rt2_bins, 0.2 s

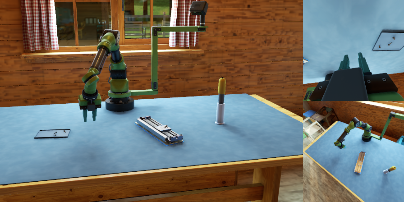R 380 -183 77, -39 -6 -92, 12 -99 1, 30. Camera 1844 -194 570, -94 20 -28, 20 98 0

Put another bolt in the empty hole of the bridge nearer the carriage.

0 124 111 124 130 116 103 174
